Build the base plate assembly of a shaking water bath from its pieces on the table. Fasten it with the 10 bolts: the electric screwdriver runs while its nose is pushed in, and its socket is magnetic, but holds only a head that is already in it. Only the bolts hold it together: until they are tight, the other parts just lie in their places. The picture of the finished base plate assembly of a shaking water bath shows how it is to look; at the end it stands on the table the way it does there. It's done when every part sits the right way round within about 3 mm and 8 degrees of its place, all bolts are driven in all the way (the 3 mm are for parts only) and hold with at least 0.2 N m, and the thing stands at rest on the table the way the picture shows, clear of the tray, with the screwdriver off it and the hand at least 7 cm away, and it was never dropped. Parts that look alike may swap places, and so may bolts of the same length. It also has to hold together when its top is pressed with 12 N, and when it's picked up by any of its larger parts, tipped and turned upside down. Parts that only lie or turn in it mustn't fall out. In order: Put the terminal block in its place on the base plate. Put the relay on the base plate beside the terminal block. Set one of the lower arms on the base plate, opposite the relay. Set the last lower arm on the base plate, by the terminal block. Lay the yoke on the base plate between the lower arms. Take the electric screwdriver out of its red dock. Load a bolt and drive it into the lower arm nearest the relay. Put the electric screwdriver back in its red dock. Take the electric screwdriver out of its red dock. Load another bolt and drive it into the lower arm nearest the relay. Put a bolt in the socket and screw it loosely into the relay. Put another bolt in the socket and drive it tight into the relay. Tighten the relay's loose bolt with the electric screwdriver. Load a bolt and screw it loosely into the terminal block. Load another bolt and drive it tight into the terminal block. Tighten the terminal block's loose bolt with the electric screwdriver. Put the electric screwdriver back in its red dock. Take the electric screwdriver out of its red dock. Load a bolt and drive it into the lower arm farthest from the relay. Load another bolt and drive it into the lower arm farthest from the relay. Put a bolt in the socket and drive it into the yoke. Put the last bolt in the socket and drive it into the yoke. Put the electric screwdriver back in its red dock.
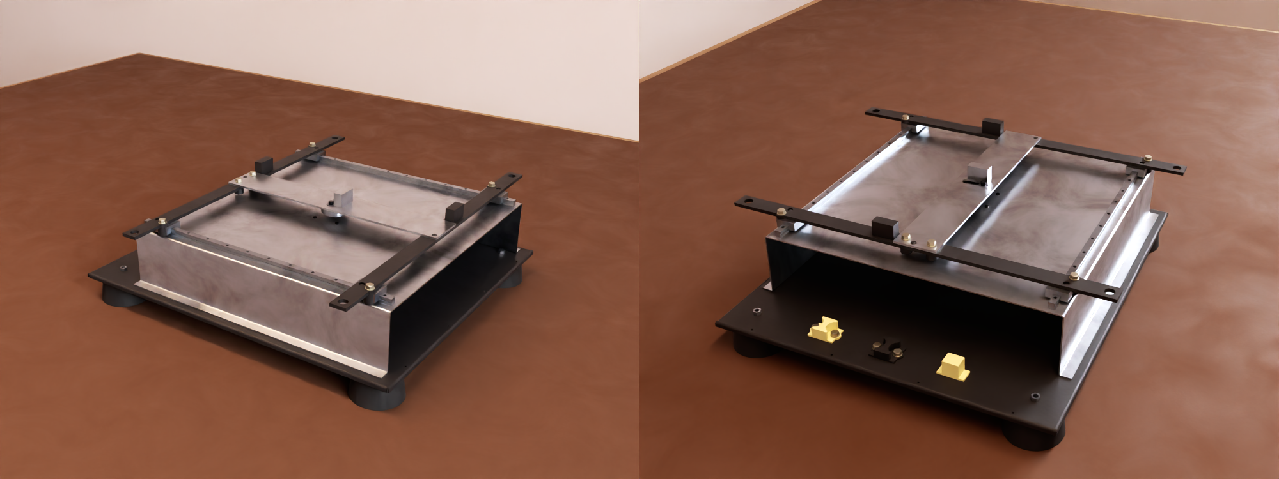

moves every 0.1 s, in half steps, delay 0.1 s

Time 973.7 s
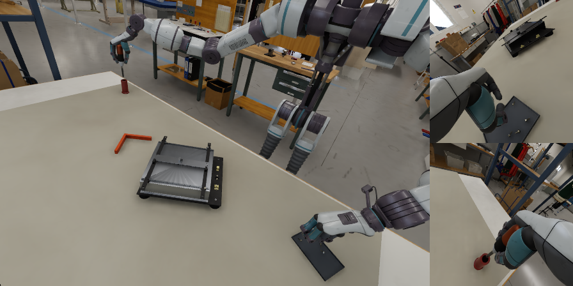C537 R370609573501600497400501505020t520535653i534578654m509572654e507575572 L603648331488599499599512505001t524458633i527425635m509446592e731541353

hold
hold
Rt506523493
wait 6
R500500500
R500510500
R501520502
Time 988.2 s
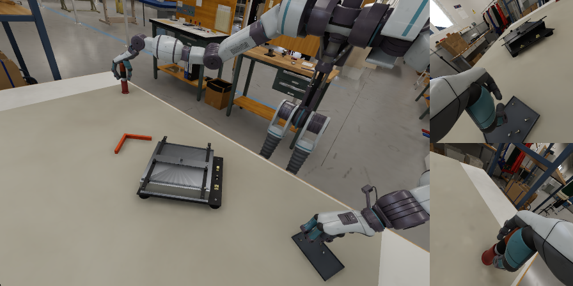C537 R370635572501600498400501505040t521527654i534588654m509587654e509581567 L603648331488599499599512505001t524458633i527425635m509446592e731541353

Rt500505500i500495500m500495500
Rt500505500i500495500m500495500
Rt500505500i500495500m500495500
Rt500500499i500495500m500495500
Ri500495500m500498500
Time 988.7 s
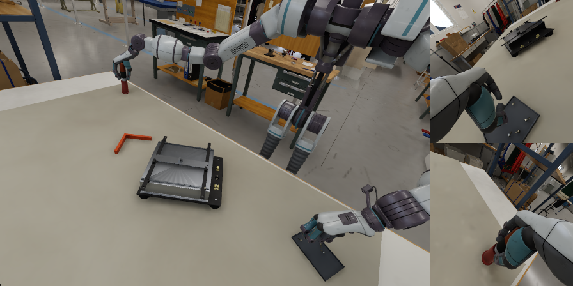C537 R370635572501600498400501505027t521532654i534580655m509580655e509581567 L603648331488599499599512505001t524458633i527425635m509446592e731541353

Rt500504499i499500500
Rt501515497i499496498m500495497
Rt502525494i498492497m500491496
Rt503529491i498488496m500489495
Rt502527492
Rm499488495
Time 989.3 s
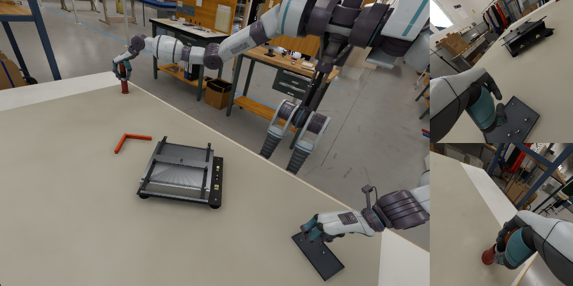C537 R370635572501600498400501505023t522535653i534577654m509578654e509581567 L603648331488599499599512505001t524458633i527425635m509446592e731541353

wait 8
R500496500
R500488500
R498474501
R500458500
R500444500
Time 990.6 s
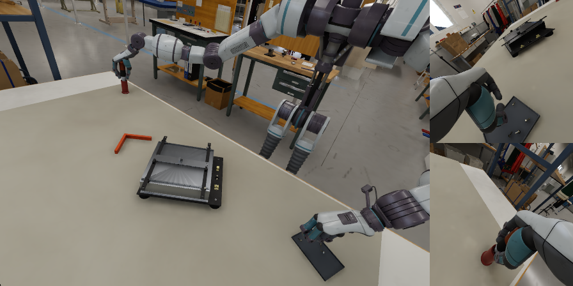C537 R370632572501600498400501505022t521535653i534577654m508578654e509581567 L603647331488599499599512505001t524458633i527425635m509446592e731541353

R501430502
R501422502
R501424502
R500436500
R500450500
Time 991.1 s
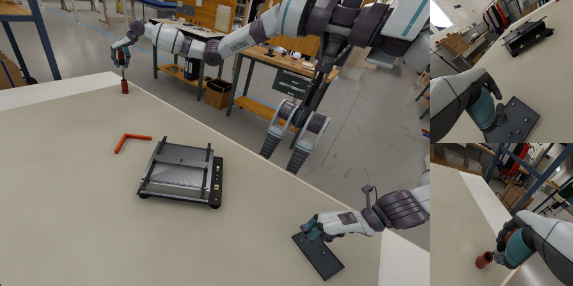C537 R370614572501600498400501505022t521535653i534577654m508578654e509577571 L603647331488599499599512505001t524458633i527425635m509446592e731541353

R502466499
R499482498
hold
hold
hold
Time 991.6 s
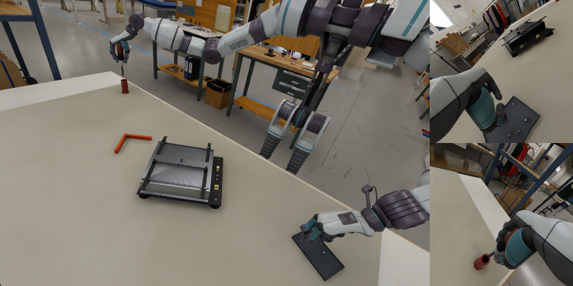C537 R370608572501600498400501505022t521535653i534577654m508578654e507575572 L603648331488599499599512505001t524458633i527425635m509446592e731541353

hold
hold
hold
hold
hold
hold
hold
hold
Rt501526492
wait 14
L497504505
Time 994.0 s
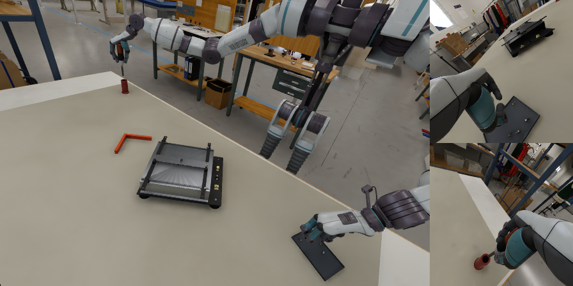C537 R370608572501600498400501505022t521535653i534577654m508578654e507575572 L603648331488599499599512505001t524458633i527425635m509446592e731541353

L492514512500498500500
L486530521500496500500
L483542527500494500500
L487542518
L493536508
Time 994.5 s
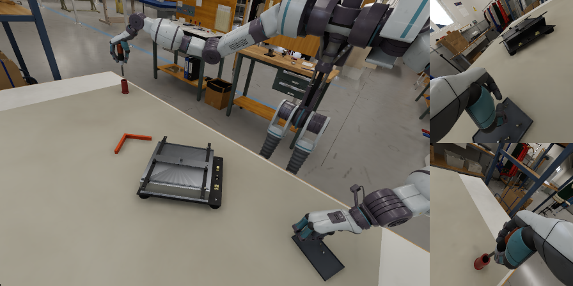C537 R370608572501600498400501505022t521535653i534577654m508578654e507575572 L600655336489599499599511508001t524458633i527425635m509446592e728545353

R503496500 L500524500
L503514500
L500506500
R500498500 L498506501
hold
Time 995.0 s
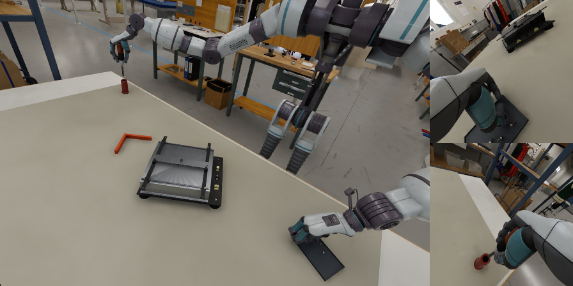C537 R370608572501600498400501505022t521535653i534577654m508578654e508575572 L599660337489599499599512508001t524458633i527425635m509446592e726549354

hold
hold
L502500499
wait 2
L500502500
L500504500
L502506499
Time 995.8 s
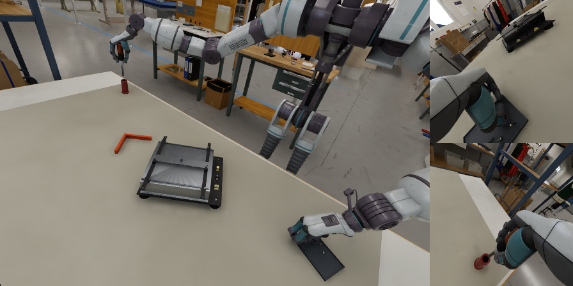C537 R370608572501600498400501505022t521535653i534577654m508578654e507575572 L599660337489599499599512508001t524458633i527425635m509446592e726549354

L502506499
L502506499
L501504502500498500500
hold
Lt500501500
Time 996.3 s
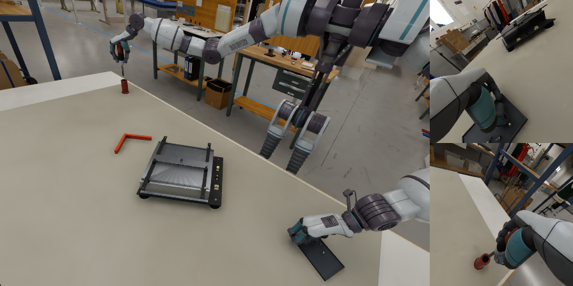C537 R370608572501600498400501505022t521535653i534577654m508578654e507575572 L599661337489599499599512509001t524457633i527425635m509446592e726550354

hold
hold
Lt500501501
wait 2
Lt500499501i500503500
Lt500496501i500505500
hold
Lt500496500i500505500
Lt500497500i500505500
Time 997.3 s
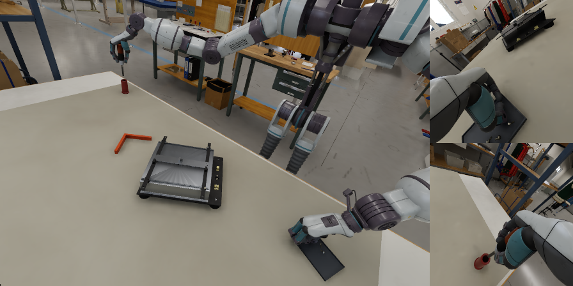C537 R370608572501600498400501505022t521535653i534577654m508578654e507575572 L599661337489599499599511509000t524454633i527429636m509446592e726550354

Lt500497500
L500494500t500497500i500503500
L500490500t500501500i500501500
L499490498t501498499i501504498m500500498
L500482500t501497498m500501496
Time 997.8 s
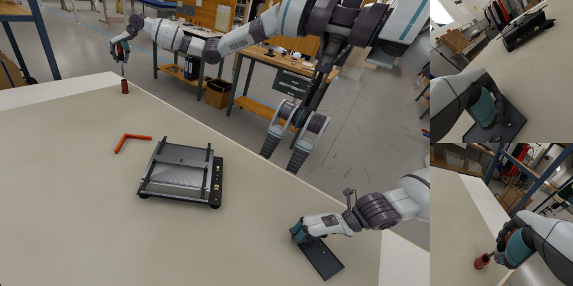C537 R370608572501600498400501505022t521535653i534577654m508578654e507575572 L599660337489599499599511509000t524451633i528434636m509446592e726550354

L500474500i501504498
L500472500m500500496
L500480500m500500496
Lm500500496
L500498500m500500496
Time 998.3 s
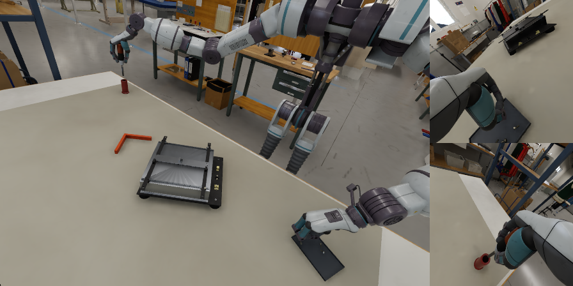C537 R370608572501600498400501505022t521535653i534577654m508578654e507575572 L599655337489599499599511509000t524451633i528435635m509446587e728547354

Lm500500497
Lm500499497
hold
L502498499t500498499i500502499m500499499
L505492493t500501500i499498500m500500504
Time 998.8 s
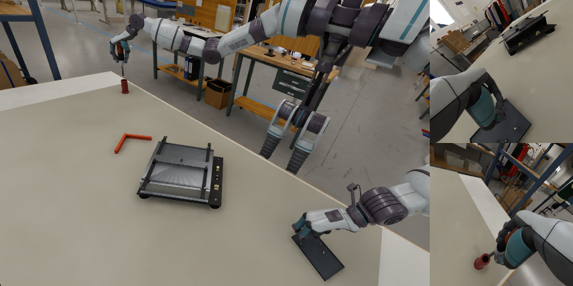C537 R370608572501600498400501505022t521535653i534577654m508578654e507575572 L599654337489599499599511509000t524451633i528435635m509446582e728547354

L511488488t500505500i499493500m500500508
L515482483t500507500i499491500m500500510
L516482482
L513484484m500500503
L508488488m500500502
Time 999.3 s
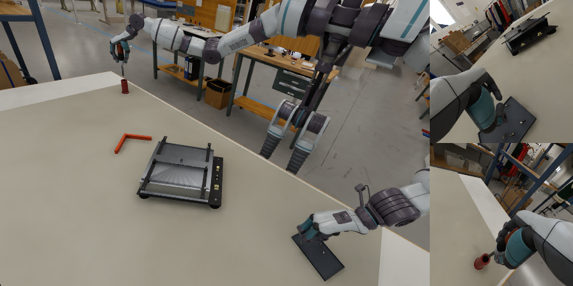C537 R370608572501600498400501505022t521535653i534577654m508578654e507575572 L602650333489599499599512509001t524457633i527427635m509446592e731544354

Li500499500
L502500499
hold
hold
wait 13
L499500498500506500500
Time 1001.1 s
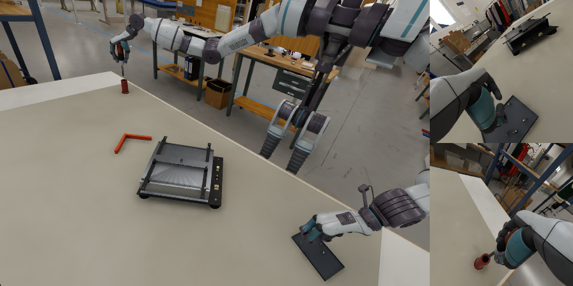C537 R370608572501600498400501505022t521535653i534577654m508578654e507575572 L603649332489599499599512509002t524458633i527426635m509446593e731542354

L497500497500514500500
L497498493500522500500
L494498489500530500500e480502488
L492498491500534500500
L492500491502536499500
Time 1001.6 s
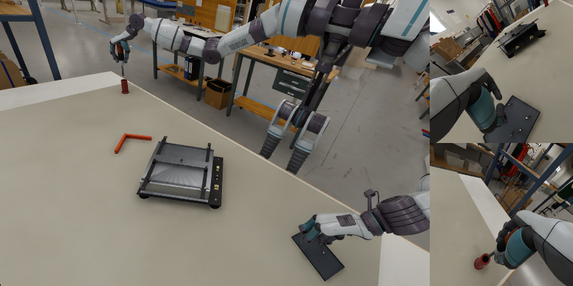C537 R370608572501600498400501505022t521535653i534577654m508578654e507575572 L602649331488599500599512493002t524458633i527426635m509446593e728542352

L491496489502536499500
L492498491500536500500
L492500491500536500500
L492500491502534499500
L492500491502532499500e462510487
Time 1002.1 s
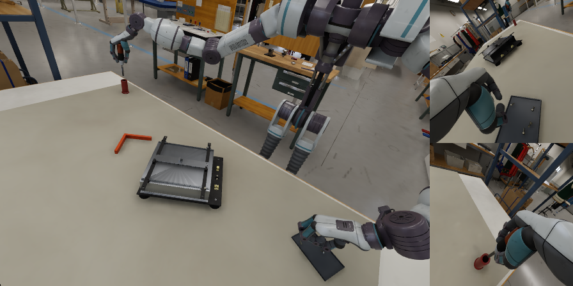C537 R370608572501600498400501505022t521535653i534577654m508578654e507575572 L600648329489599504591512460002t524458633i527426635m509446593e721548350

L495500491500526500500
L496498495500518500500
hold
hold
hold
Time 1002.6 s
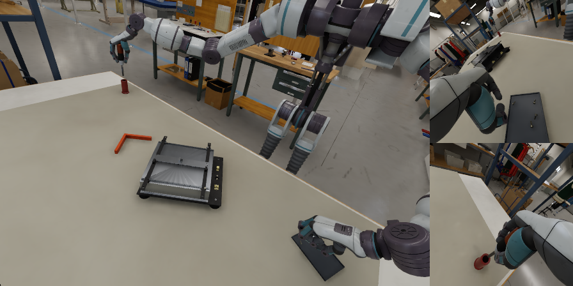C537 R370608572501600498400501505022t521535653i534577654m508578654e507575572 L598648327490599507581512442002t524458633i527426635m509446593e714550348

Ri499489496
hold
Rt501525492
hold
Ri498490497
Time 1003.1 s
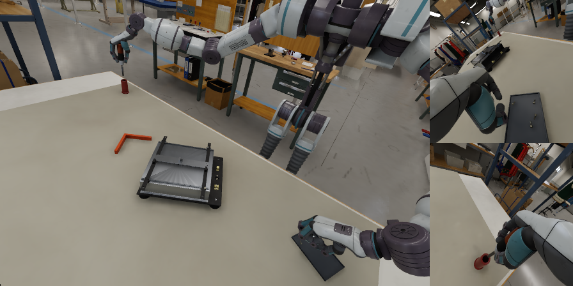C537 R370608572501600498400501505022t521535653i534577654m508578654e507575572 L598648327490599507581512442002t524458633i527426635m509446593e714550348

hold
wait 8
L502508506499506498500
L501520514499516498500
L498530522500524500500
L499536527502530499500
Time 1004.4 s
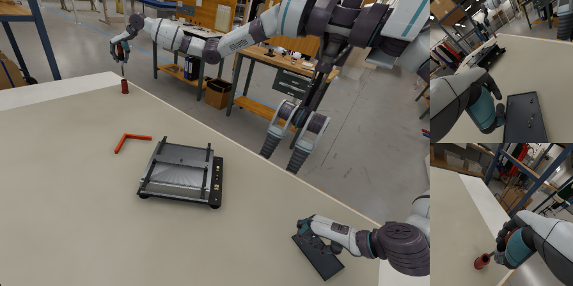C537 R370608572501600498400501505022t521535653i534577654m508578654e507575572 L599651330491599507576511436002t524458633i527426635m509446593e712552348

L498540522502526499500
L498540514500516500500e472516500
L499528506
L500512500
L501510502
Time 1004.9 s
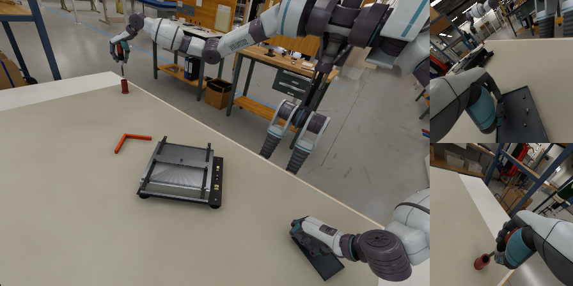C537 R370608572501600498400501505022t521535653i534577654m508578654e507575572 L598659334492599509565512425002t524458633i527426635m509446593e705557348

L503508500
L502504499
hold
hold
Ri498489496
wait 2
L500502500
Rt502526492 L500504500
Lt500500501
Ri498489497
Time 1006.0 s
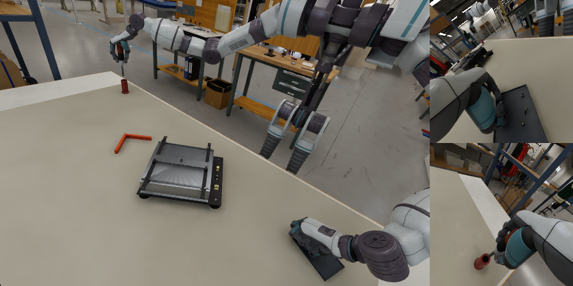C537 R370608572501600498400501505022t521535653i534577654m508578654e507575572 L598661334492599509565512425001t524458632i527426635m509446593e704558349

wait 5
L501504502
hold
Lt500498501i500503500
Lt500496500i500505500
hold
Ri498489496 Lt500497500i500505500
Lt500498501i500505500
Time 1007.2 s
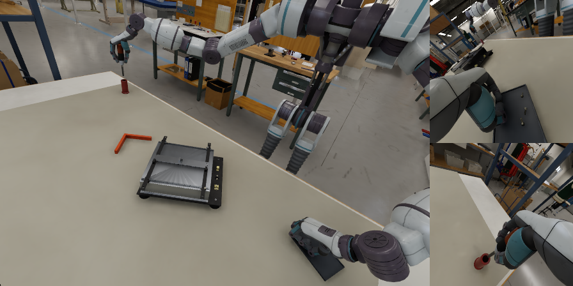C537 R370608572501600498400501505022t521535653i534577654m508578654e507575572 L599661334492599509565511425000t524454632i527430635m509446593e704558349

Lt500498501
Lt500497501i500503500
Lt500496500
Lt501500500
Lt501498498i501504498m500500497
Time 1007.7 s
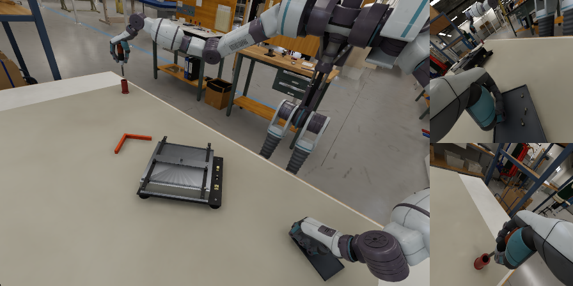C537 R370608572501600498400501505022t521535653i534577654m508578654e507575572 L598661334492599509565512425000t524451633i528434636m509446593e704558349

L503500500m500501496
L502496499
L502486499m500500496
L500474500m500500496
L501470502t500497499m500500496
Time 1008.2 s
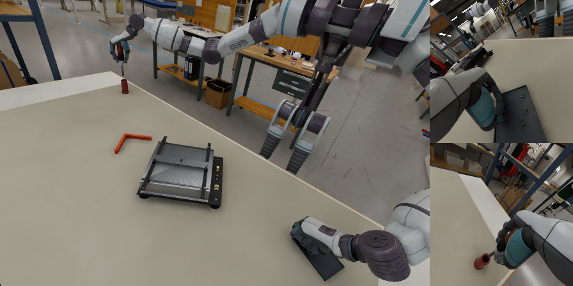C537 R370608572501600498400501505022t521535653i534577654m508578654e507575572 L599660334492599509565512425000t524451633i528435635m509447589e705557348

L500474503m500500496
L500482500m500500496
hold
Rt503525492 Lm500499498
Lm500498498
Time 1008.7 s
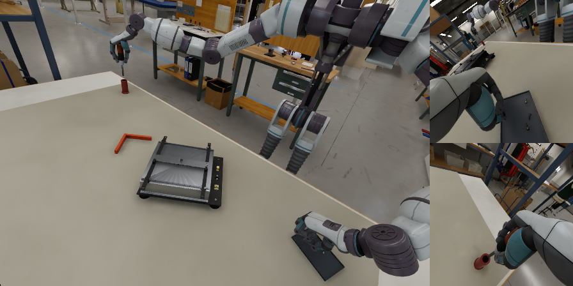C537 R370608572501600498400501505022t521535653i534577654m508578654e507575572 L599654334492599509565511425000t524451633i528435635m509446582e707555348

hold
hold
hold
hold
hold
hold
hold
Rt502525492
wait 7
Li500502499
hold
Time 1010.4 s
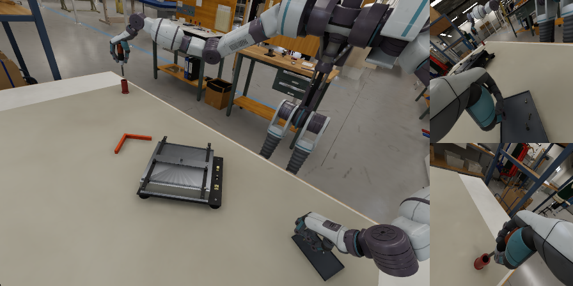C537 R370608572501600498400501505022t522535653i534577654m508578654e507575572 L599654334492599509565512425000t524451633i528435635m509444581e707555348

hold
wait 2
Lt501497498
hold
hold
Lt501497499
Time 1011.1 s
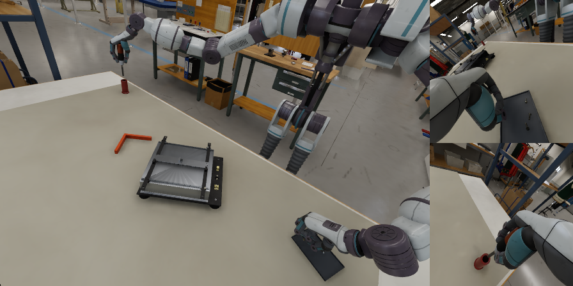C537 R370608572501600498400501505022t522535653i534577654m508578654e507575572 L599654334492599509565512425000t524451633i528435635m509444581e707555348

Re501490514
Re504478533
Re505470542
Re504466543
Re504464540
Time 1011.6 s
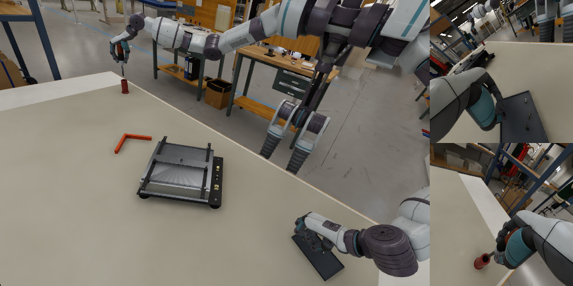C537 R370608572501600498400501505022t522535653i534577654m508578654e508571578 L599654334492599509565512425000t524451633i528435635m509444581e707555348

Re503462539
Re502460537
Re502460534
Re499460531 Lt501497498
Re499462527
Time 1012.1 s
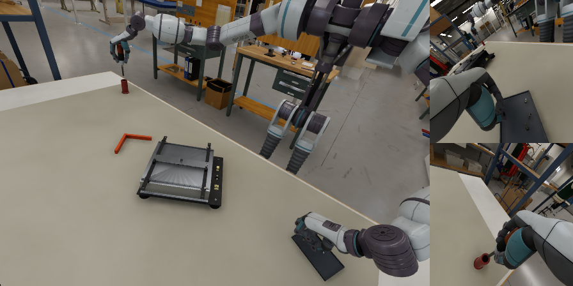C537 R370608572501600499400501505022t522535653i534577654m508578654e509561588 L599654334492599509565512425000t524451633i528435635m509444581e707555348

hold
hold
hold
hold
hold
Rt501525492
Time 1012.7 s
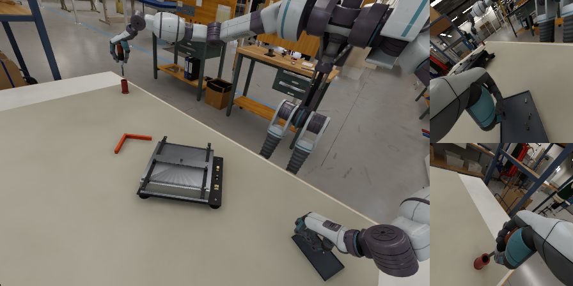C537 R370608572501600498400501505022t522535653i534577654m508578654e509556591 L599654334492599509565512425000t524451633i528435635m509444581e707555348

hold
hold
R503496497 L500498500497498500500
R511494488500496500500 L501494502493494501500
R524494478500492500500 L504488505485488504500
R540492463500486500500e525512518 L505482509479482506500
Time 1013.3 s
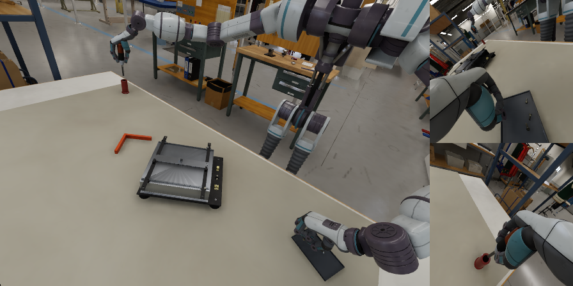C537 R371608571501600498400501504022t521535653i534577654m508578654e510557592 L598654334492600506566510426000t524451633i528435635m509444581e709554348

R552488450500482500500 L505480509475478507500
R564486439500478500500 L503478507472476510500
R570490431499474498500 L503480510472476510500e549462507
R570488428499474498500 L503478510473478508500
R568488428499474498500 L502480512473478508500
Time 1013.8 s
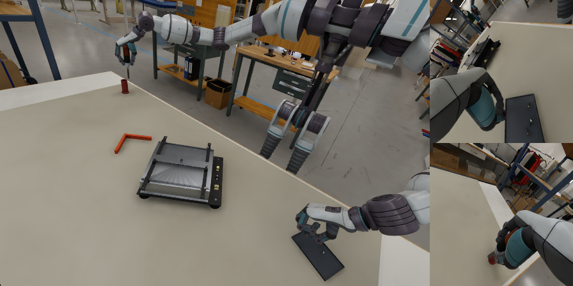C537 R386605557500600499401500486022t521535653i534577654m508578654e519562597 L599649335487597481580498440000t524451633i528435635m509444581e722545350

R566488432499476498500e525508516 L500482510476480509500
R562488437500478497500 L500484510478482508500e533516525
R562486437500478497500 L500484510478482508500
R564486436499478498500 L502486509475480507500
R568488435499476498500 L501484504473478508500
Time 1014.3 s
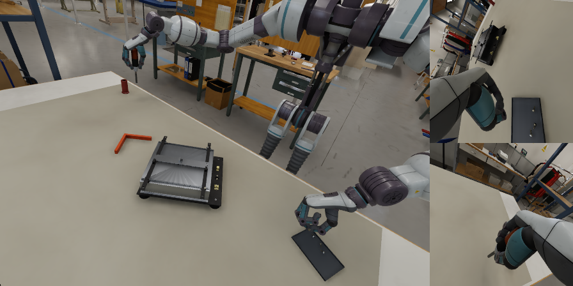C537 R403602539501600500406500465022t521535653i534577654m508578654e526566601 L599644337487590458590493457000t524451633i528435635m509444581e731545355

R573490431499474498500 L501484507473478508500
R574490430499474498500 L499482508472476507500
R575488427499474498500e509498508 L499480508469476507500
R575488424500472497500 L499482508471476508500
R575490424500472497500 L498484507471476508500
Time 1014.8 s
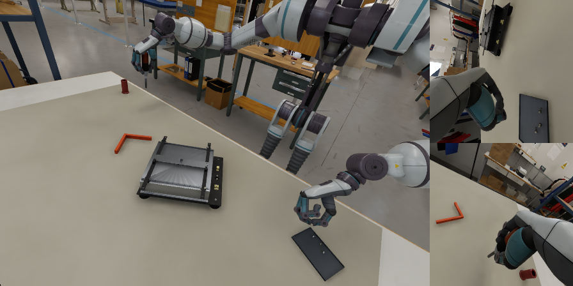C537 R422600520500600500417500444022t521535653i534577654m508578654e532568603 L599638338492576435597492479000t524451633i528435635m509444581e736557363

R575490424499474498500 L497482505469476507500
R575490424499474498500 L498484507469474507500
R577488423499472498500 L499484506469474507500
R574486425499472498500t502525492 L501486507469476507500
R575486427500474497500e479484496 L498486507469476507500
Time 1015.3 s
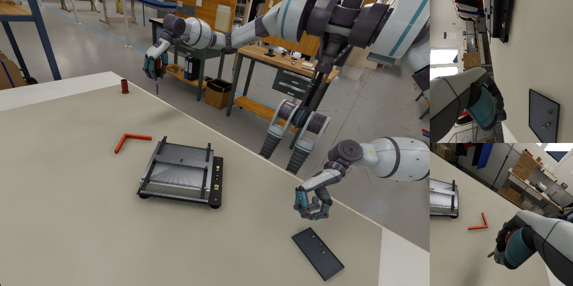C537 R443597499500600501434500425022t521535653i534577654m508578654e531567603 L599632339504556417600498503000t524451633i528435635m509444581e733573372

R575486427500474497500 L498486507471474505500
R574486425499472498500 L498484507471474505500
R574490423499472498500t502525493i498488496 L499490508471474505500
R573488421499474498500 L498486507471474505500
R572486424499474498500 L498486507471476505500
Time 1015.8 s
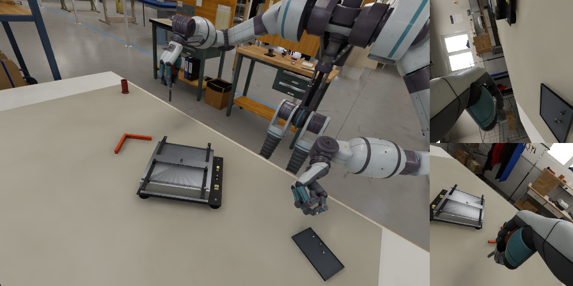C537 R463594479500600501455501411022t521535653i534577654m508578654e524563601 L599626340520534408596509525000t524451633i528435635m509444581e725588382

R574488425499474498500e447464476 L498488504474476506500t500498499
R575488427499474498500 L497490503478480505500
R575490427499474498500 L498492501481484502500i500503499
R572484430499474498500 L500494500
R570484434499474498500 L501502502
